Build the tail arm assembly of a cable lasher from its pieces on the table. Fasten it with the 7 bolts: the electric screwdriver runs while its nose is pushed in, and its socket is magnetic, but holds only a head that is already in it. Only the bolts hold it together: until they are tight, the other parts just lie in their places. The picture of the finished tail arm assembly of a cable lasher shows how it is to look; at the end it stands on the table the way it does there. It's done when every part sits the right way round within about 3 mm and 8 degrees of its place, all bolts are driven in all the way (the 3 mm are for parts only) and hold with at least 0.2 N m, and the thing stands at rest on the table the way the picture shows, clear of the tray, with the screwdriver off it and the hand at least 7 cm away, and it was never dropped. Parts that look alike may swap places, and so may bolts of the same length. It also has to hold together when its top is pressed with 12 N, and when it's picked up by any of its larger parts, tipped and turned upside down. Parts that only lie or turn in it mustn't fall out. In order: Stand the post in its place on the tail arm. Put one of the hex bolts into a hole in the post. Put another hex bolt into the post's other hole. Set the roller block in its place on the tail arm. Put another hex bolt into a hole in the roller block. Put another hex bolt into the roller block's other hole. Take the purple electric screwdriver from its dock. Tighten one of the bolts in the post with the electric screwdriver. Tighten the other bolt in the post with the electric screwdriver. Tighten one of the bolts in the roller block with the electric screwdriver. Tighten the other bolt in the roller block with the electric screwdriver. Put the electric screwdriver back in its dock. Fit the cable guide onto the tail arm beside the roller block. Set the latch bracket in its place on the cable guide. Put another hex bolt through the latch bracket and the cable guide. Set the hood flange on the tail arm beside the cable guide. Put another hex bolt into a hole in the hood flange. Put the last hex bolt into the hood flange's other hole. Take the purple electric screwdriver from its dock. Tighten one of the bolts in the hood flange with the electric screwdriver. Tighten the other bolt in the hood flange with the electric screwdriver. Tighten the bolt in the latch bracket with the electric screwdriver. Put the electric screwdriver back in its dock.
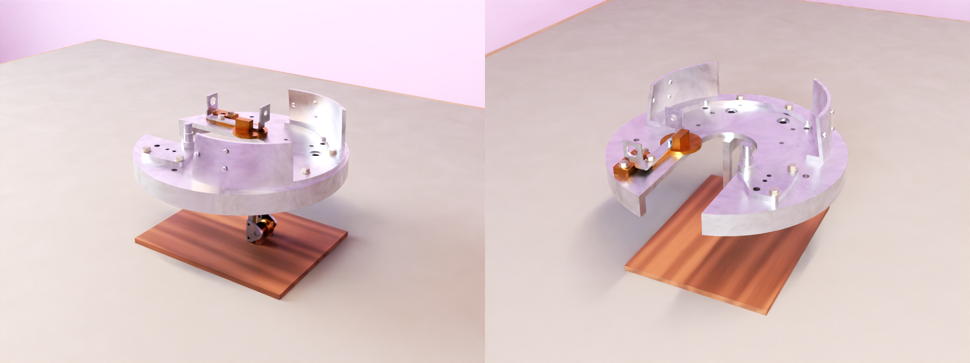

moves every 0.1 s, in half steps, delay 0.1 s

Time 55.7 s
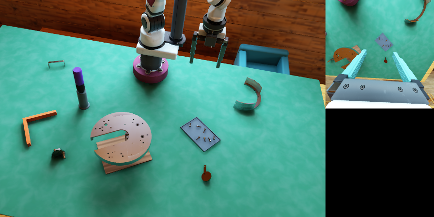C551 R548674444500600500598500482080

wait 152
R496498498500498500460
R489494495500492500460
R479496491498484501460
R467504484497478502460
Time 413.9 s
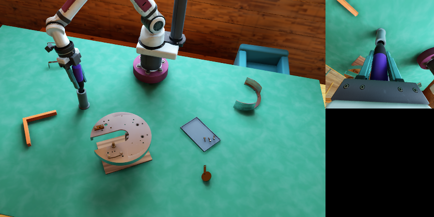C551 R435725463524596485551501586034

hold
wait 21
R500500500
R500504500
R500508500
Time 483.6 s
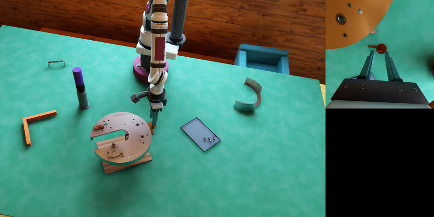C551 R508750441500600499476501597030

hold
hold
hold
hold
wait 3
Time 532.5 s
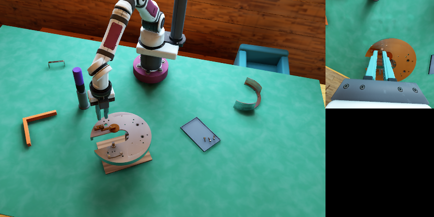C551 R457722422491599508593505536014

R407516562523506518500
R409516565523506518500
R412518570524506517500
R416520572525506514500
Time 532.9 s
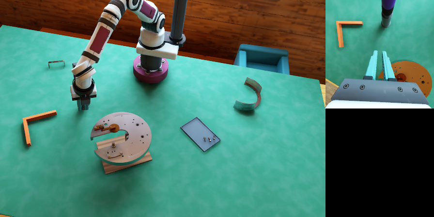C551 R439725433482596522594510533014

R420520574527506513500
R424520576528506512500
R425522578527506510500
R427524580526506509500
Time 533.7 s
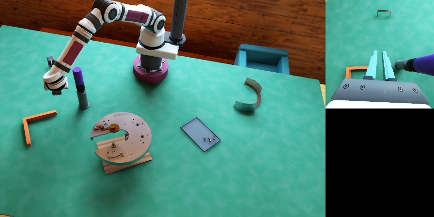C551 R406735469475576559596510527014

R446526593527506503500
R449526593527506503500
R454528594527504500500
R457530592525504497500
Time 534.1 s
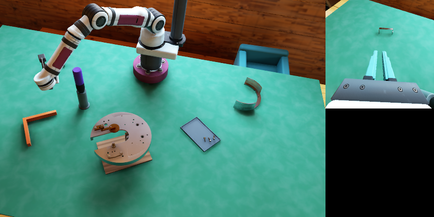C551 R394741488477564574597506524014

R463532583522504497500
R471532570519502499500
R480530551514500500500
R489526533509500499500
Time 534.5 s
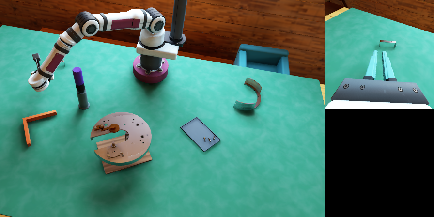C551 R387748505481552583598500522014

R496514515
hold
R500502500
hold
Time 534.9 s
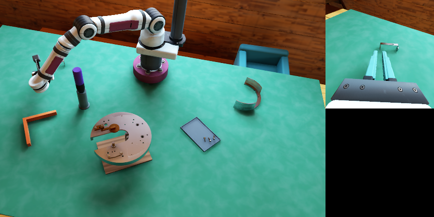C551 R386750508482550584598499522014

hold
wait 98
R500500503
R498506514
R495516528
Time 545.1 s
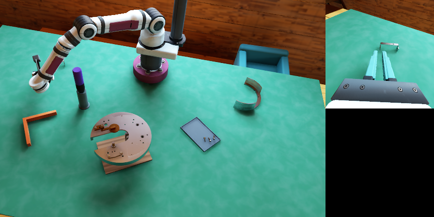C551 R386751509482550584598499522014

R493524542
R492526547
R493522542
R494516529
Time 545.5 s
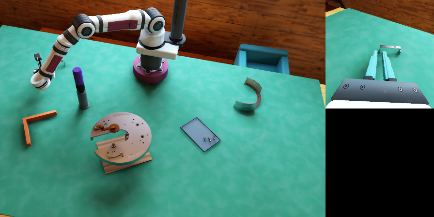C551 R385755516482550584598499522014

R496510518
R498506511
R499504508
R497504507
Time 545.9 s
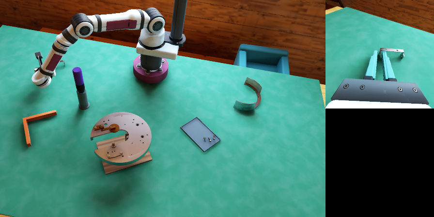C551 R384757521482550584598499522014

hold
hold
R500500500500500500486
hold
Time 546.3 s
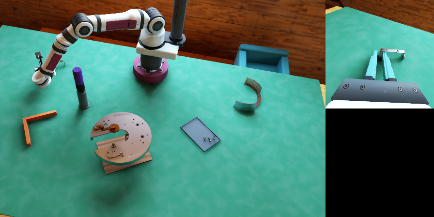C551 R384758522482550584598499522014

hold
hold
hold
hold
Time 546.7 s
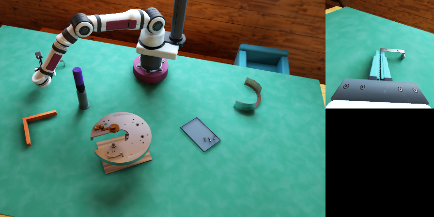C551 R384758522482550584598499522001

R500498500
R500490500
R502478499
R500466500
R500464500
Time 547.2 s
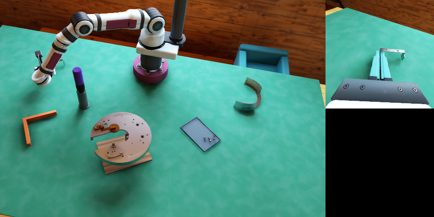C551 R384756522481550584598499522001

R500476500
hold
hold
hold
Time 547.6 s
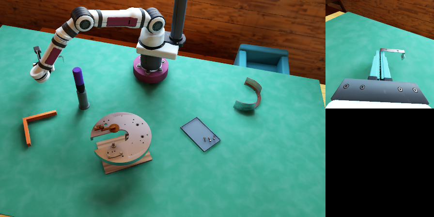C551 R384751522482550584598499522001

hold
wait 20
R500500500493500500500
R500498503487502499500
R500500503479502498500
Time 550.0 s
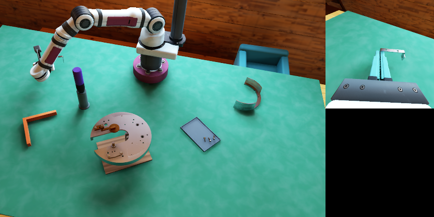C551 R384751522482554582598500521001

R500502503472504495500
R498504501468504496500
R498504501465504496500
R498504501462506495500
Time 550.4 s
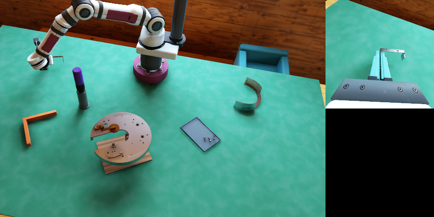C551 R384751522486572568598502519001

R498504501462506495500
R498504501462504495500
R498504501462504495500
R498502501462506495500
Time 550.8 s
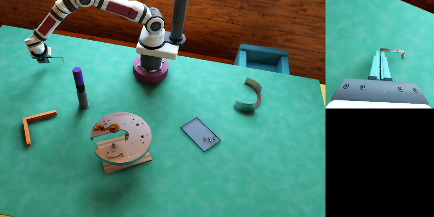C551 R383752522490588546599503514001

R498502501462506495500
R497502500463504497500
R497502500463504497500
R497502500462504498500
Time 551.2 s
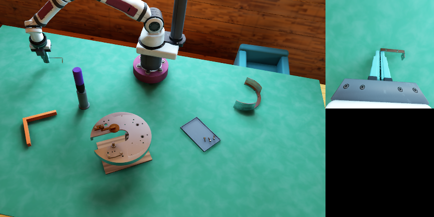C551 R383752522494597524599504510001

R497502500462506498500
R497500500462506495500
R497500500462504495500
R497500500462504498500
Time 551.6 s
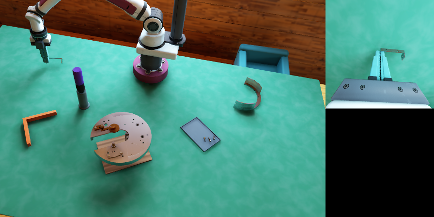C551 R382752522497600497600503506001

R499500498462504498500
R497500500462504498500
R497500500462506498500
R497502500466506497500
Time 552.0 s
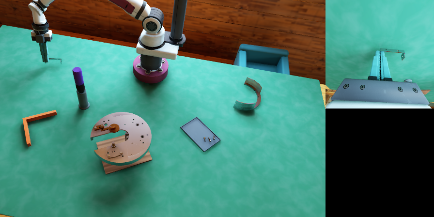C551 R381751522498594466600502501001

R498504501472504498500
R498514501480502500500
R498522501487502499500
R500522500
